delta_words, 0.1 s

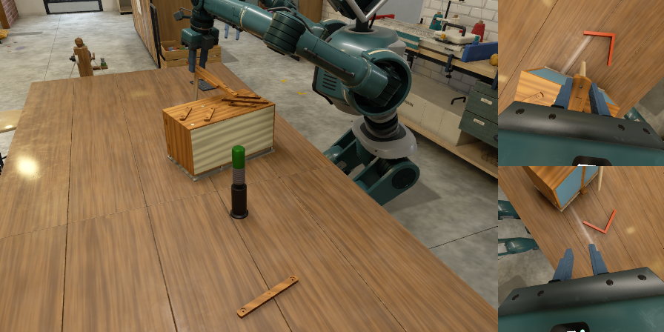R -62 312 1405, -14 90 -40, -99 -17 -3, 30. L -163 350 1149, -19 97 15, 69 2 73, 31. Base. Camera 1373, 0 53 85, 100 0 0

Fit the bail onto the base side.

R right 0 tipaway 0 L left 1 down 22 away 2 tipnear 7 cw 8 tipright 4 close 30 B500500500
